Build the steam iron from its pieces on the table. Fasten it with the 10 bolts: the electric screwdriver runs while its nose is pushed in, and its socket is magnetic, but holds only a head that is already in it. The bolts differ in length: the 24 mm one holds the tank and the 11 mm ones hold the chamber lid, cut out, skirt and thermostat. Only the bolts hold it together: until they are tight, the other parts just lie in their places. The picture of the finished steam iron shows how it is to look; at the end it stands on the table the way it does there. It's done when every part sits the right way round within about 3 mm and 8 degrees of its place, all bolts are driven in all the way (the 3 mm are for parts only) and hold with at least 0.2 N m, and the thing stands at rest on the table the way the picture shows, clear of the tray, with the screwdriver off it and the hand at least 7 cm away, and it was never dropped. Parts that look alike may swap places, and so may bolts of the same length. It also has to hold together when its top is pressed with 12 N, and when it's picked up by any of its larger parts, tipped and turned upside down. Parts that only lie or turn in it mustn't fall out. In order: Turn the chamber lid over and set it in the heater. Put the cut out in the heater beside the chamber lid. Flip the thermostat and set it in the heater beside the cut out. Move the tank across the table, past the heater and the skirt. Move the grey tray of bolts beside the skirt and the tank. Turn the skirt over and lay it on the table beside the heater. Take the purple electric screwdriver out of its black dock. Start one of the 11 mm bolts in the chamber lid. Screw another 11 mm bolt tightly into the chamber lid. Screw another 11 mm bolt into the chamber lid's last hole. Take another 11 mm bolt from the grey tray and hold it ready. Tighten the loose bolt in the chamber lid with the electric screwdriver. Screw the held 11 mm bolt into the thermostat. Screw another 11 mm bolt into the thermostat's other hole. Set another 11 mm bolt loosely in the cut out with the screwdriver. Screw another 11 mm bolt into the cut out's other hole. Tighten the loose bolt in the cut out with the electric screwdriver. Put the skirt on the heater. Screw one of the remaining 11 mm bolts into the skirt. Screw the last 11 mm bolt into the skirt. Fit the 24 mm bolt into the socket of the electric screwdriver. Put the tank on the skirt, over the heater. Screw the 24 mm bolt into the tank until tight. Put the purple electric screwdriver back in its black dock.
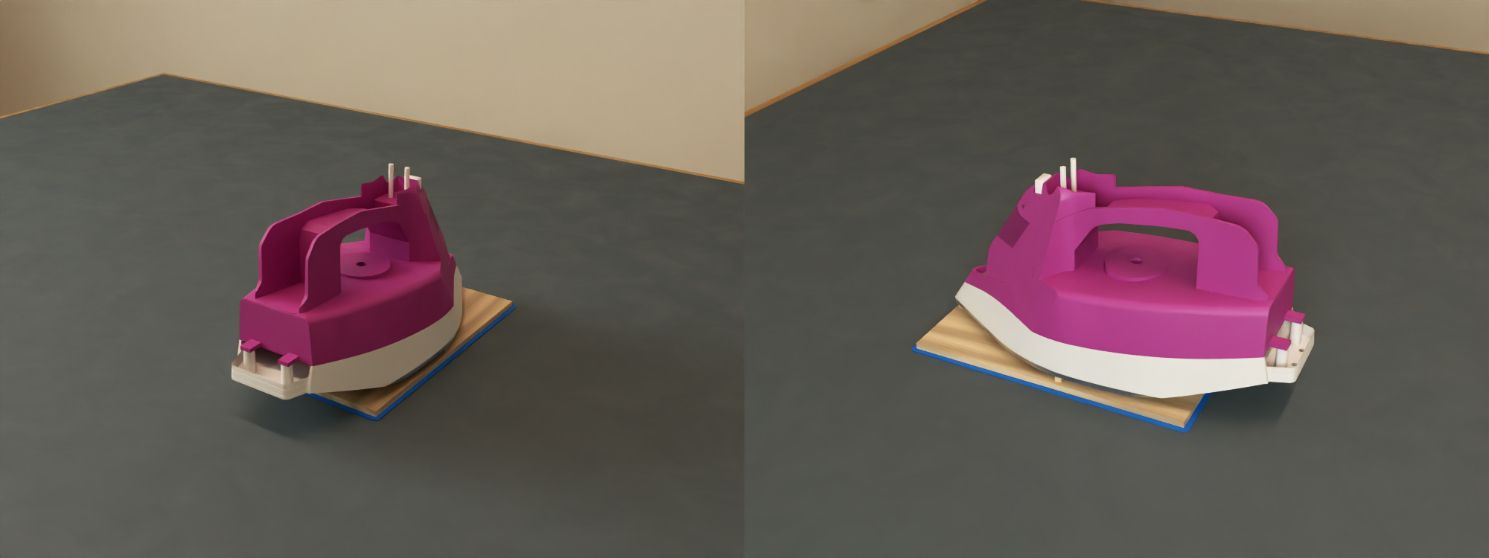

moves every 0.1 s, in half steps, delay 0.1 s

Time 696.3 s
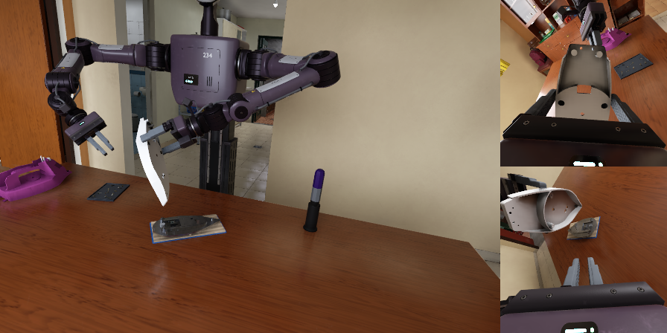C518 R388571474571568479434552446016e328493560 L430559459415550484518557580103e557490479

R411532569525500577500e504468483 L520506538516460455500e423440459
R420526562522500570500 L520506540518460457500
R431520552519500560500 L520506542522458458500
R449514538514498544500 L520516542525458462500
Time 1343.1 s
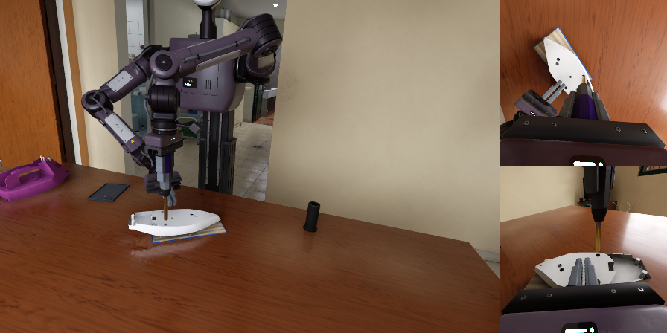C518 R447600450551531420415500447005e353541534 L448573432500600500472500404029e508473468

R473498524519508489500
R459506522536518481500
R441512530555528472500e460464530
R428514538568536467504
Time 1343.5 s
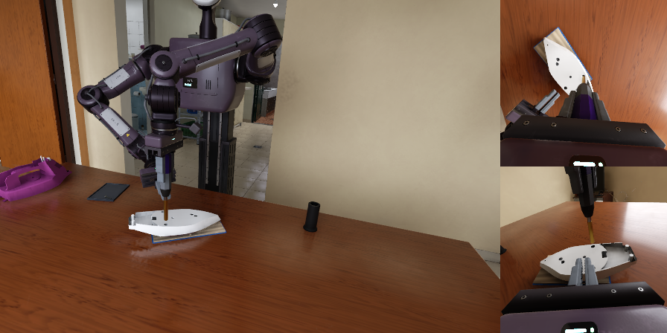C518 R440599456548539422412514454005e346537540 L448574432500600500472500404029e507473468

R421516541572544466500
R417516541572550468500
R417514543571556472500
R415514546569562477500
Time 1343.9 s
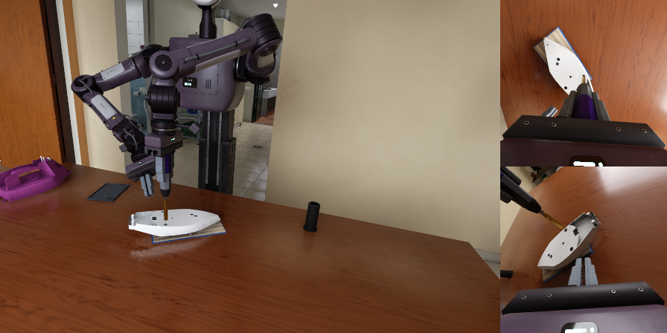C518 R424603464538566436413550500005e337528549 L448574432500600500472500404029e507473468

R415516546566568481500e488474498
R415516546563572488500
R415514546559576492500
R416512548556578498500
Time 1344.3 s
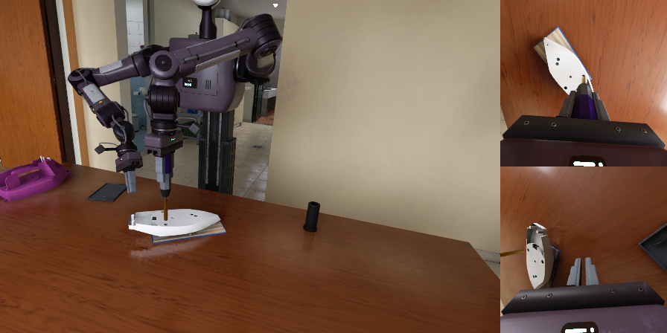C518 R405606474523588459439546564007e334522550 L448574432500600500472500404029e507474468

R416510548553580505500
R419512545547580508500
R433520541540570509500
R452526533530552510500e514498466
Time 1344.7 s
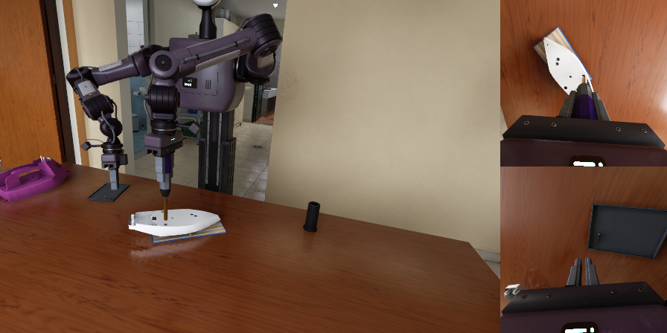C518 R386608484506599487490514598007e334521547 L448574432500600500472500404029e507473468

R478530517517526506500e510492468
R495526505
R503516504
L503496504
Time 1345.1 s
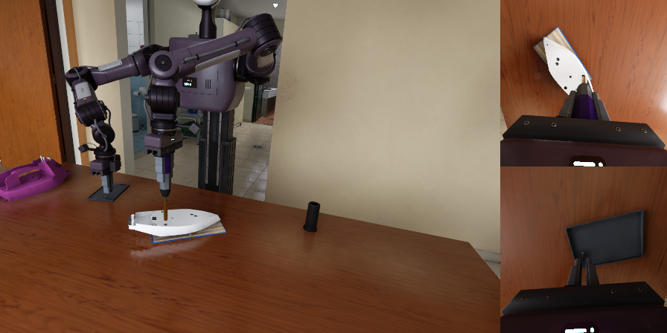C518 R380614488500600500513500599007e336521543 L448574432500600500472500404029e507473468

hold
hold
hold
hold
hold
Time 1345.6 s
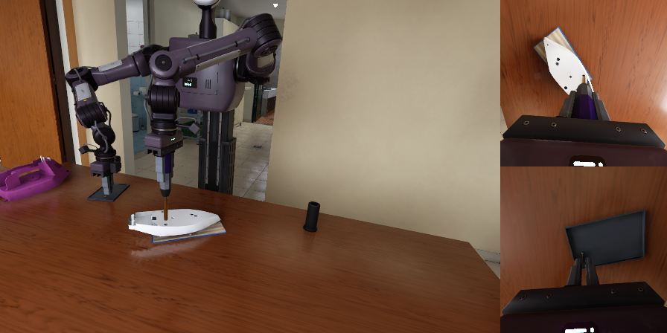C518 R380615488500600500513500599007e336521542 L448574432500600500472500404029e508473468

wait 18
R500504500
R500514500
R500520500500500502500
R500520500
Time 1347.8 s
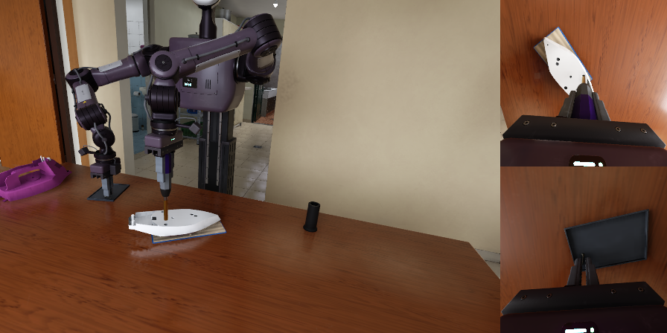C518 R379617488500600500513500599007e336522542 L448574432500600500472500404029e507473468

R502512502
R502504502
hold
hold
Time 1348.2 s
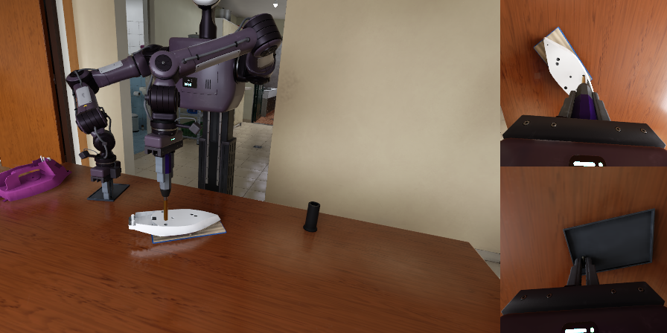C518 R379620488499600500513500599007e337523542 L448574432500600500472500404029e507473468

R502498502500500500493
hold
hold
hold
hold
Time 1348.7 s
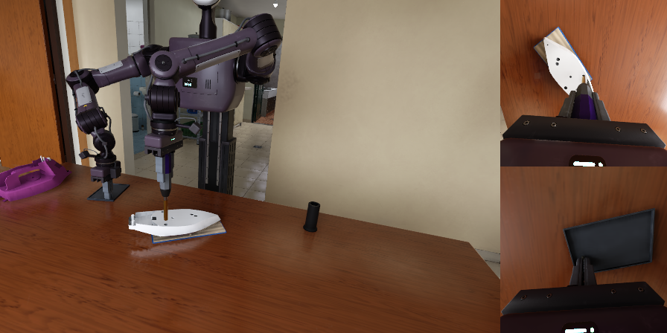C518 R379620488499600500513500599002e337523542 L448574432500600500472500404029e507473468

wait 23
R500494502 L502492502
R500476502 L501476504
R504456499496496499500 L496462513
R519444493485476494500 L483460537
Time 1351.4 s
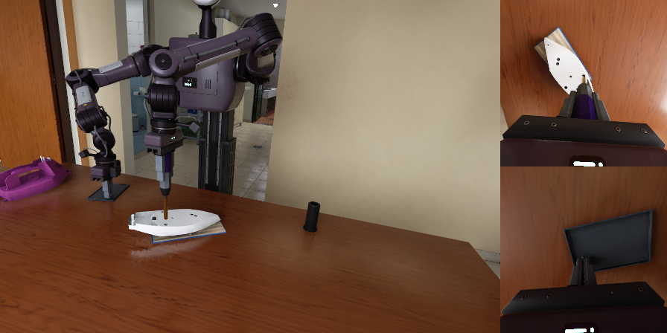C518 R379618488499600500513500599002e337522542 L448572432500600500472500404029e508472468

R535448487474454487500 L468462561
R550464481462434485500 L460464574
R560480478451422484500 L456464581
R563488475444420487500 L455464583
